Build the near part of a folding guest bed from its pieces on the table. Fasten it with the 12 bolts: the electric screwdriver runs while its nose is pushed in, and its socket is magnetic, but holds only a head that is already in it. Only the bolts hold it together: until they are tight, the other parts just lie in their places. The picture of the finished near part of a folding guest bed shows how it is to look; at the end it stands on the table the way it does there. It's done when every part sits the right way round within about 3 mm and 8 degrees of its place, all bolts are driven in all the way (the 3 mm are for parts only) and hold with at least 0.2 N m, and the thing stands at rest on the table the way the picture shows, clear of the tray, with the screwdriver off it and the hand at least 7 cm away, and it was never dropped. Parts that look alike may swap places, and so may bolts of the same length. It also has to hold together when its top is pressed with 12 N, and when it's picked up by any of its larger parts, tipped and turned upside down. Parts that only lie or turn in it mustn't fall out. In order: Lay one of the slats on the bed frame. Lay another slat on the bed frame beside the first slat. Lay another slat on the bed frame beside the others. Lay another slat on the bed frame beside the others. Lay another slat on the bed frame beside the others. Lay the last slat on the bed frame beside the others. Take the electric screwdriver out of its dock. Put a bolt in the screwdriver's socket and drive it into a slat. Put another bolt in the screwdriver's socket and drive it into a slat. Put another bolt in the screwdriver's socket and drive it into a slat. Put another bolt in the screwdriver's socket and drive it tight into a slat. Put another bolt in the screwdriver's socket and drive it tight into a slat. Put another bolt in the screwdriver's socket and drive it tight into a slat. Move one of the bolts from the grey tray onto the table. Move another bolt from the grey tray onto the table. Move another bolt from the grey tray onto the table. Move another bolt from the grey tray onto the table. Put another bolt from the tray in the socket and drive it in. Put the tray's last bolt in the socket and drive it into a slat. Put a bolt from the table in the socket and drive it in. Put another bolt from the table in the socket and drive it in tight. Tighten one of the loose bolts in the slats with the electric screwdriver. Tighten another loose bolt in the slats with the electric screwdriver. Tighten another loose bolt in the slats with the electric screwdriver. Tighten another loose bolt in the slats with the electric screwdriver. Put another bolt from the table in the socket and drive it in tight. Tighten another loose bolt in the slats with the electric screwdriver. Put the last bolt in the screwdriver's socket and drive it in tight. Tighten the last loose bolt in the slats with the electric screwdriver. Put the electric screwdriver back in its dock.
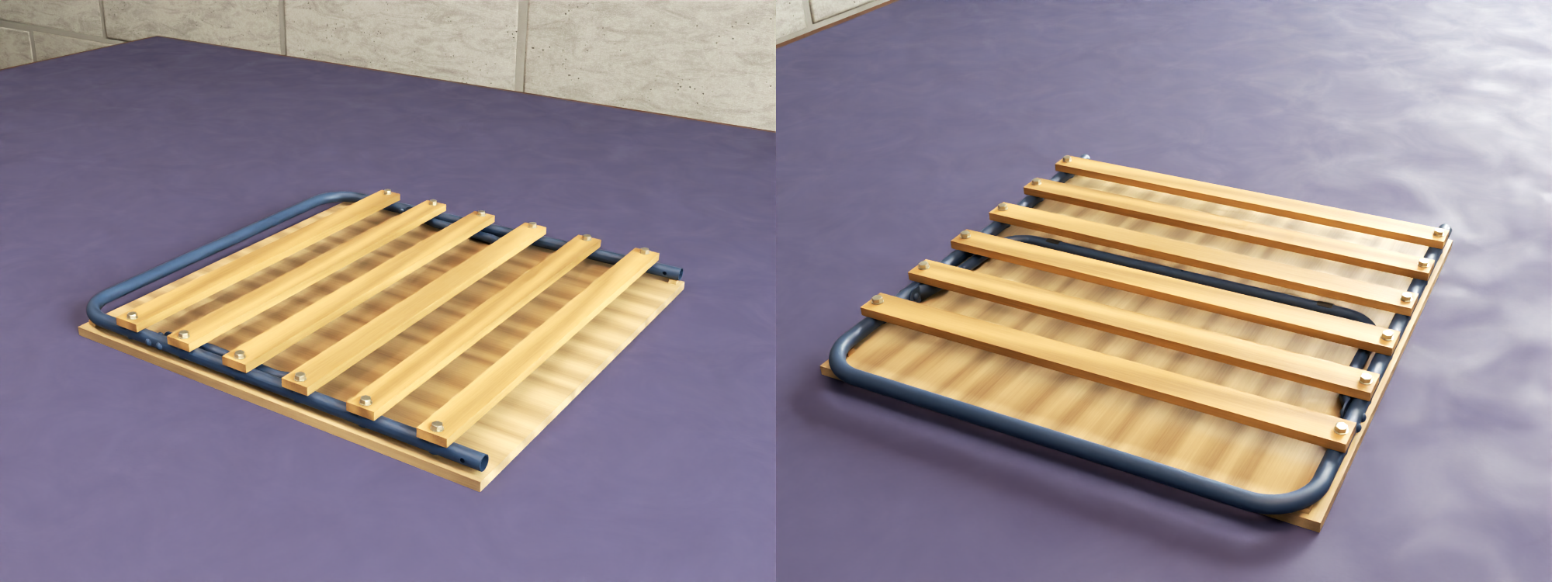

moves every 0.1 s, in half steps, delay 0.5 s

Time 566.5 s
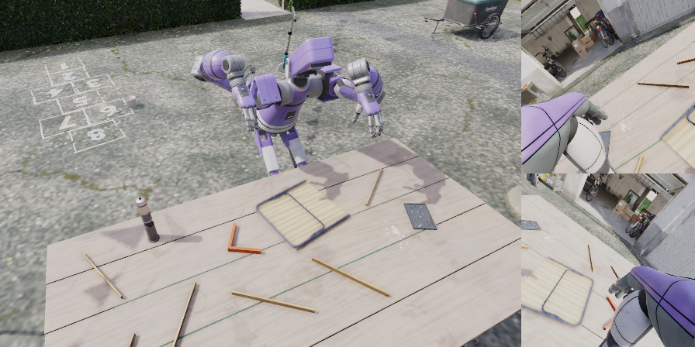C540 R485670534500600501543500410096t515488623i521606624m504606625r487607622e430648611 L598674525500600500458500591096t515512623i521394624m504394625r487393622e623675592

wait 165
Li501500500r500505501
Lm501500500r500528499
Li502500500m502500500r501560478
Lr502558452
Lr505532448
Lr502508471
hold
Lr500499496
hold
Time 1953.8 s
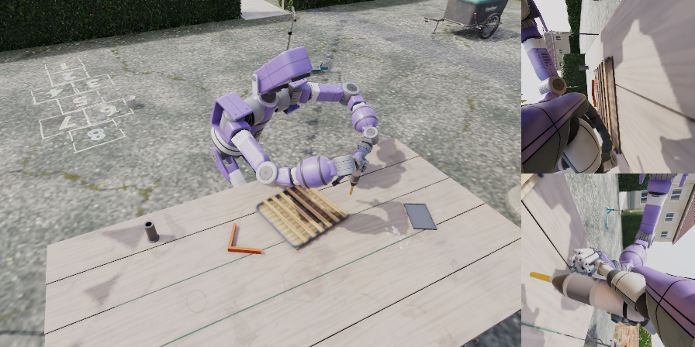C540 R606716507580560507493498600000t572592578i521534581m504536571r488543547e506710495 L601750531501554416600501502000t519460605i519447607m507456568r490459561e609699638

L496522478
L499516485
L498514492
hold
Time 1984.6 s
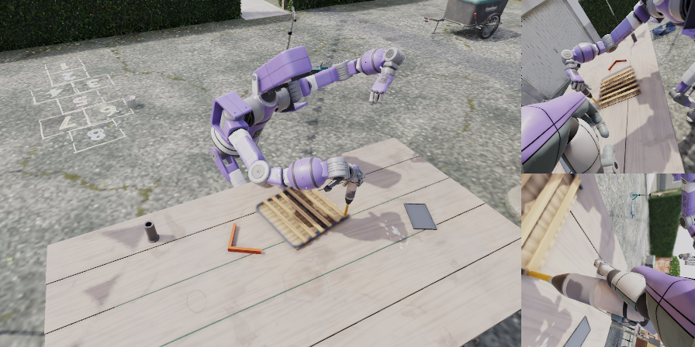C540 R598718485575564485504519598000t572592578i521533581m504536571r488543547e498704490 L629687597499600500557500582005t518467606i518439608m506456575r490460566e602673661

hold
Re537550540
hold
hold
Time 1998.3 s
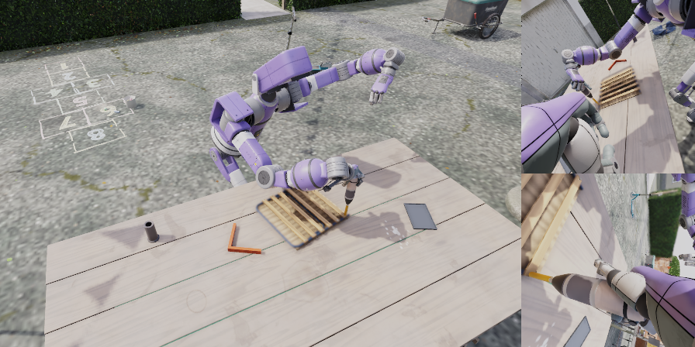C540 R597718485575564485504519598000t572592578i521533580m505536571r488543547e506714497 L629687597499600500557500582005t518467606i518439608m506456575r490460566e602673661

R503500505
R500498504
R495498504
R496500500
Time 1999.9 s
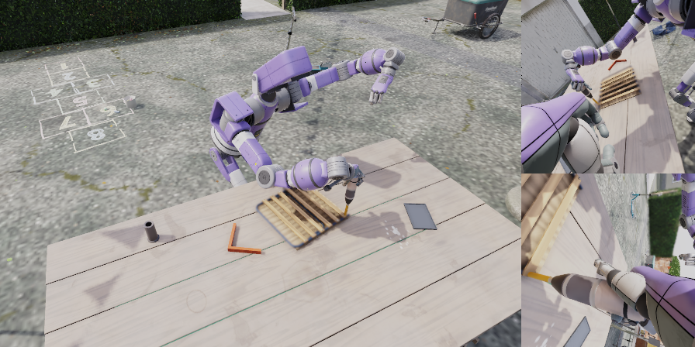C540 R597718486575564484504519598000t572592578i521533580m505536571r488543547e506714498 L629687597499600500557500582005t518467606i518439608m506456575r490460566e602673661

R503500505
R499498507
R497498504
R497498499
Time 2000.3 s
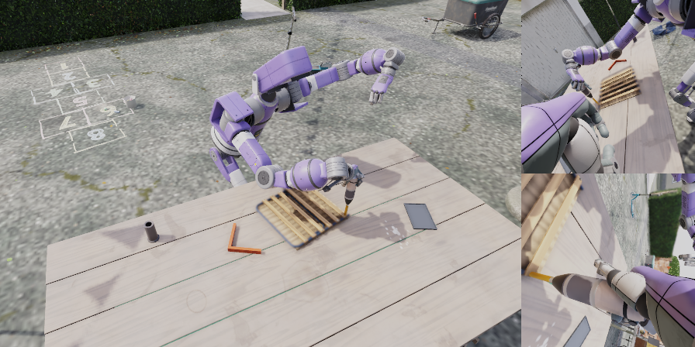C540 R597718485575564485504519598000t572592578i521533580m505536571r488543547e506713497 L629687597500600500557500582005t518467606i518439608m506456575r490460566e602673661

R499500498
R499500498
hold
hold
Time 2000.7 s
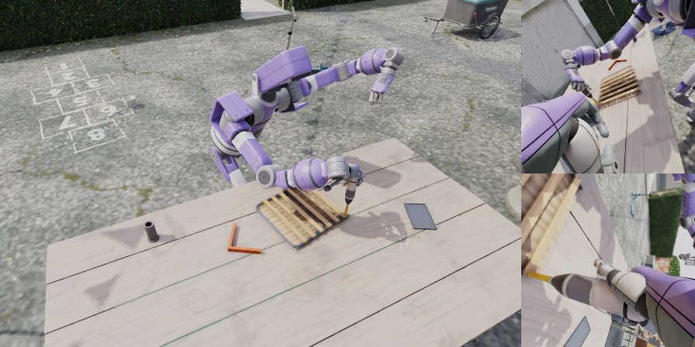C540 R597718486575564484504519598000t572592578i521533580m505536571r488543547e506714498 L629687597499600500557500582005t518467606i518439608m506456575r490460566e602673661

hold
hold
hold
hold
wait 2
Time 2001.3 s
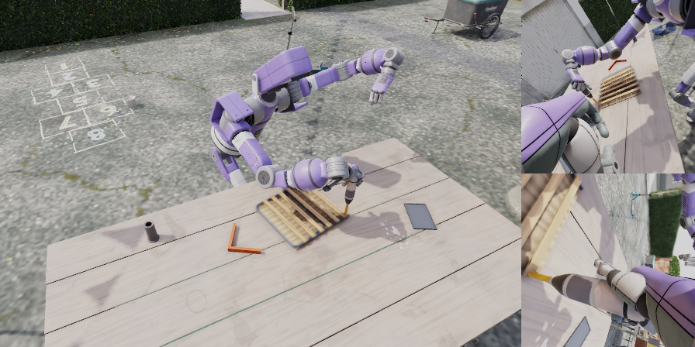C540 R597718485575564485504519598000t572592578i521533580m505536571r488543547e506714497 L629687597499600500557500582005t518467606i518439608m506456575r490460566e602673661

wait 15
R500498500
hold
R499498498
hold
R503498501
R504498503
R501498506
R495498504
R494500501
R496500495
R499500494
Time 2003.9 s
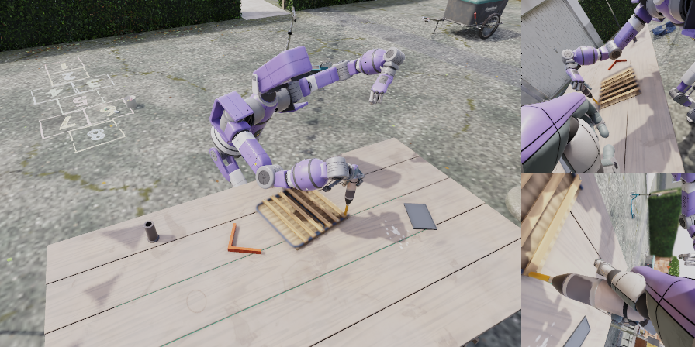C540 R598718485575564485504519598000t572592578i521533580m505536571r488543547e506713497 L629687597500600500557500582005t518467606i518439608m506456575r490460566e602673661

R502500495
R505500502
R505500506
R502500508
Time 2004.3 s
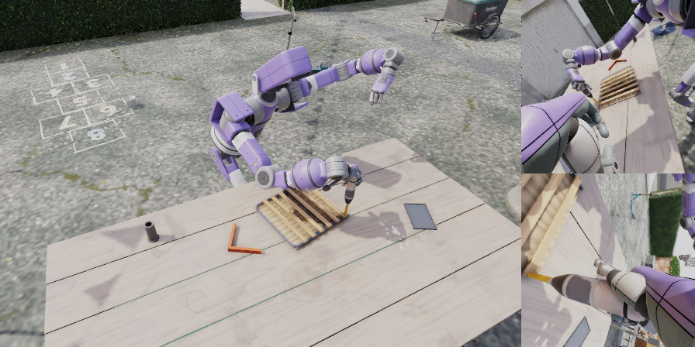C540 R597718485576564484504519598000t572592578i521533580m505536571r488543547e505714497 L629687597500600500557500582005t518467606i518439608m506456575r490460566e602673661

R496500506
R493498499
R495498494
R500500491
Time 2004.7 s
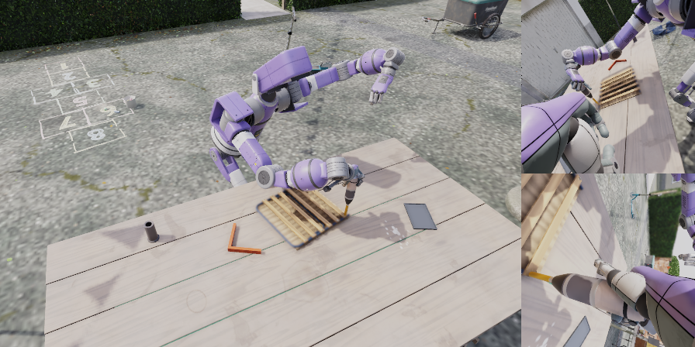C540 R597718486575564485504519598000t572592578i521533580m505536571r488543547e506713498 L629687597500600500557500582005t518467606i518439608m506456575r490460566e602673661

R504500494
R504500500
R505498506
R502498508
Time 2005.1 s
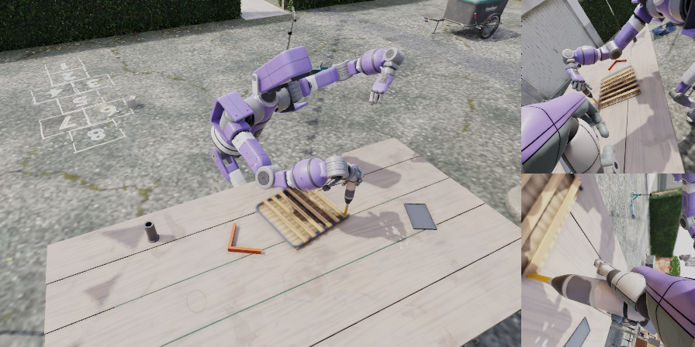C540 R597718486575564484504519598000t572592578i521533580m505536570r488543547e505714497 L629687597499600500557500582005t518467606i518439608m506456575r490460566e602673661

R498498505
R494498501
R496498495
R499500494
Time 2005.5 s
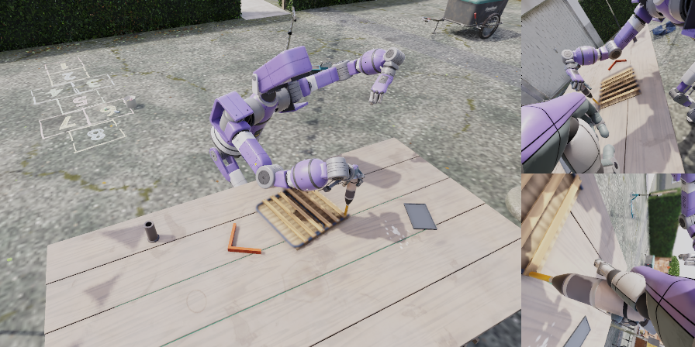C540 R597718485575564485504519598000t572592578i521533580m505536571r488543547e506713497 L629687597500600500557500582005t518467606i518439608m506456575r490460566e602673661

hold
R501500502
hold
hold
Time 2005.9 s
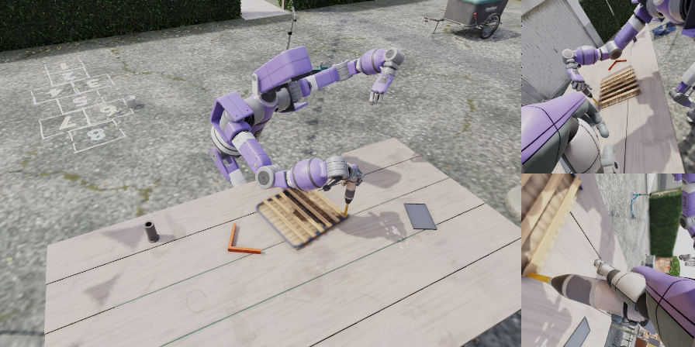C540 R597718486575564484504519598000t572592578i521533580m505536570r488543547e505714497 L629687597499600500557500582005t518467606i518439608m506456575r490460566e602673661

hold
hold
hold
hold
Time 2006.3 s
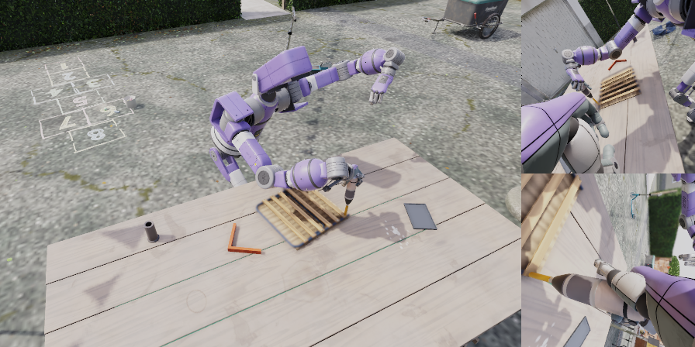C540 R597718485575564485504519598000t572592578i521533580m505536570r488543547e506714497 L629687597500600500557500582005t518467606i518439608m506456575r490460566e602673661

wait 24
R500504500
R500506500e494500496
R502508499
R502508499
R503510501
hold
hold
hold
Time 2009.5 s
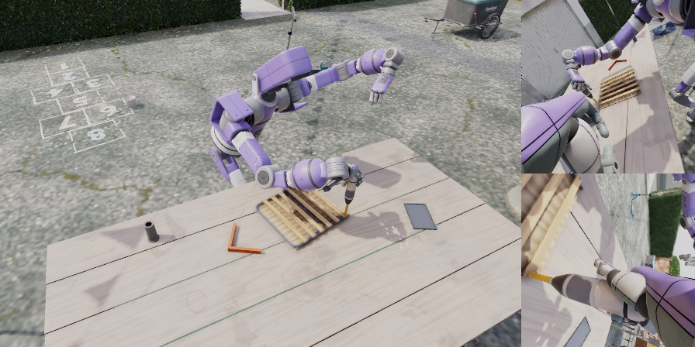C540 R597718485575564484504519598000t572592578i521533580m505536570r488543547e505713497 L629687597500600500557500582005t518467606i518439608m506456575r490460566e602673661

hold
hold
hold
hold
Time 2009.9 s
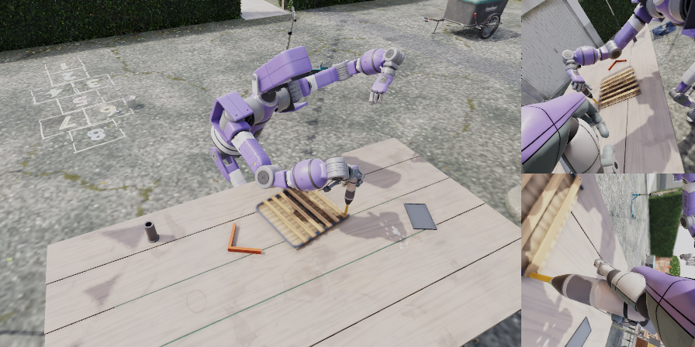C540 R597719485575564484504519598000t572592578i521533580m504536570r488543547e505713497 L629687597500600500557500582005t518467606i518439608m506456575r490460566e602673661

hold
hold
hold
R500506500
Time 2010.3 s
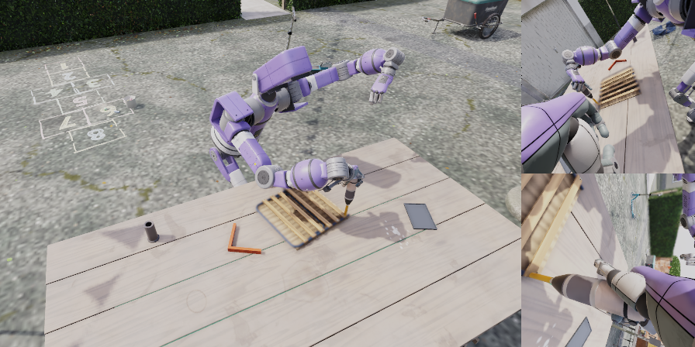C540 R597719485575564484504519598000t572592578i521533580m504536570r488543547e505713497 L629687597500600500557500582005t518467606i518439608m506456575r490460566e602673661

hold
hold
hold
hold
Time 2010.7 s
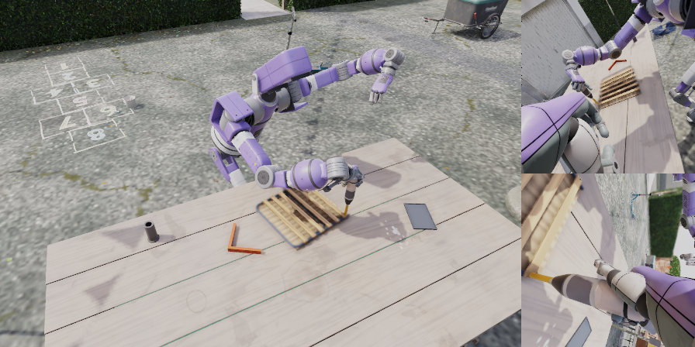C540 R597719485575564484504519598000t572592578i521533580m504536570r488543547e505713497 L629687597500600500557500582005t518467606i518439608m506456575r490460566e602673661

hold
hold
hold
hold
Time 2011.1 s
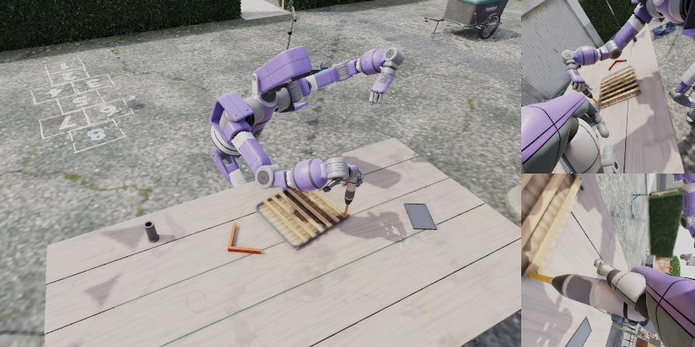C540 R597719485575564484504519598000t572592578i521533580m504536570r488543547e505714497 L629687597500600500557500582005t518467606i518439608m506456575r490460566e602673661

hold
hold
R500506500
hold
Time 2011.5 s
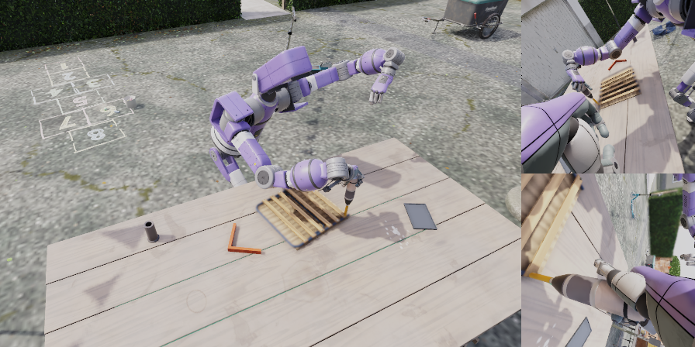C540 R597719485575564484504519598000t572592578i521533580m504536570r488543547e505714497 L629687597500600500557500582005t518467606i518439608m506456575r490460566e602673661

R500506500
hold
hold
R500506500
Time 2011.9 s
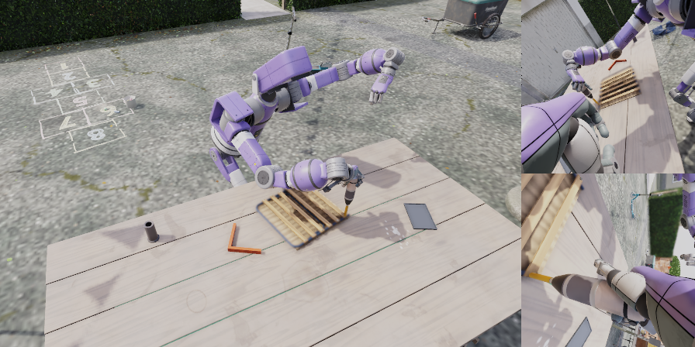C540 R597719485575564484504519598000t572592578i521533580m504536570r488543547e505714497 L629687597500600500557500582005t518467606i518439608m506456575r490460566e602673661

hold
R501508502
hold
hold
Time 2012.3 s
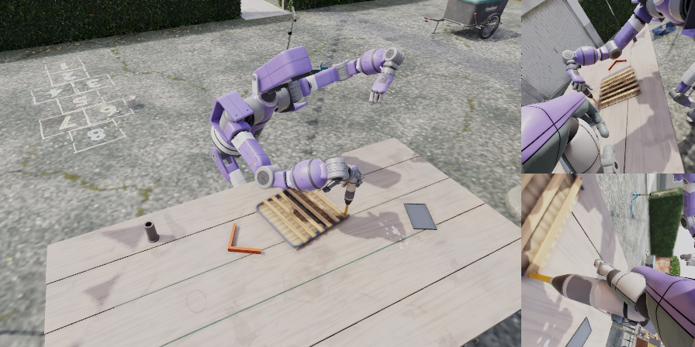C540 R597719485575564484504519598000t572592578i521533580m505536570r488543547e505714497 L629687597500600500557500582005t518467606i518439608m506456575r490460566e602673661

hold
hold
R500506500
hold
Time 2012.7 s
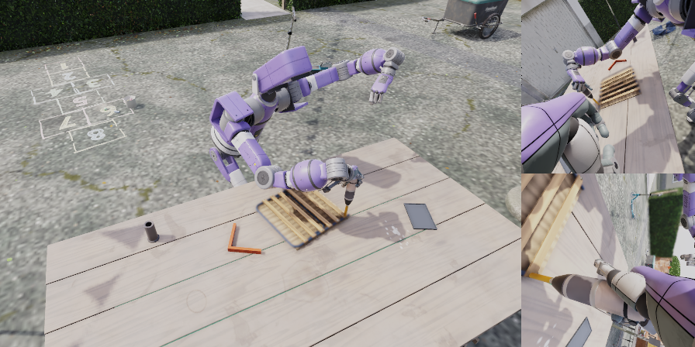C540 R597719486575564484504519598000t572592578i521533580m504536570r488543547e505714497 L629687597500600500557500582005t518467606i518439608m506456575r490460566e602673661

hold
R502508499
hold
hold
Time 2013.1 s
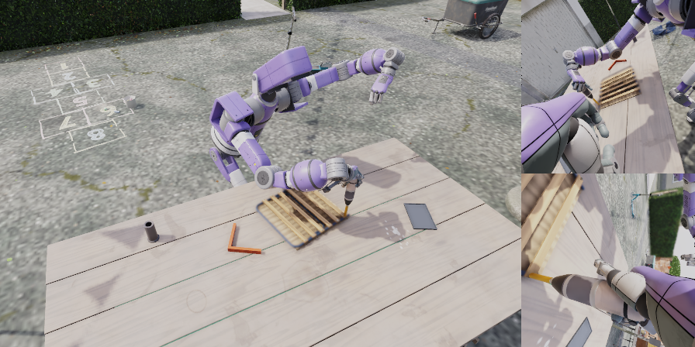C540 R597720486575564484504519598000t572592578i521533580m504536570r488543547e505714497 L629687597500600500557500582005t518467606i518439608m506456575r490460566e602673661

hold
hold
hold
hold
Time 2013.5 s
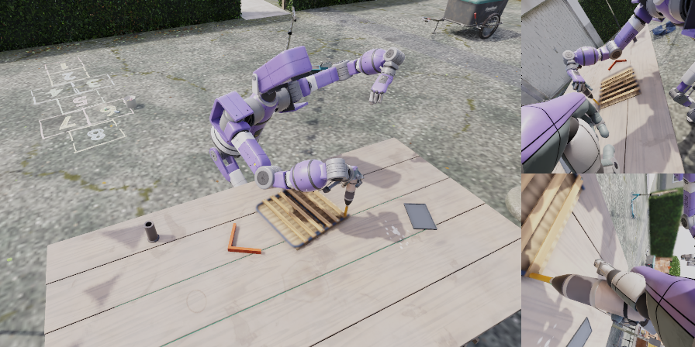C540 R597720485575564484504519598000t572592578i521533580m504536570r488543547e505714497 L629687597500600500557500582005t518467606i518439608m506456575r490460566e602673661

hold
hold
hold
hold
